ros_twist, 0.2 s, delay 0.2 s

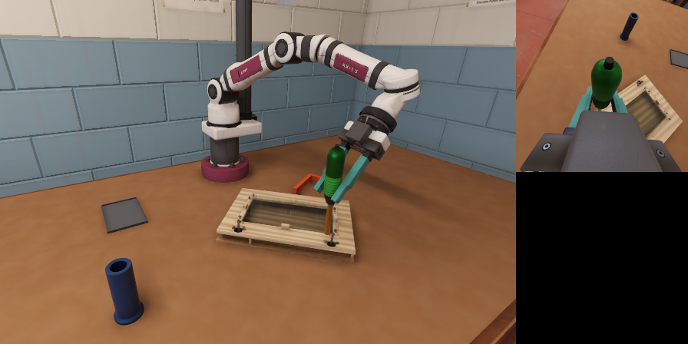R 534 -31 176, 1 -65 -76, -99 -13 10, 32. Camera 873 -397 426, -78 48 -40, 52 86 2

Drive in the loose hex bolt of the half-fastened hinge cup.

twist: {linear: {x: 0.002, y: -0.002, z: -0.006}, angular: {x: 0.00, y: 0.00, z: 0.00}}
gripper: {position: 0.000}
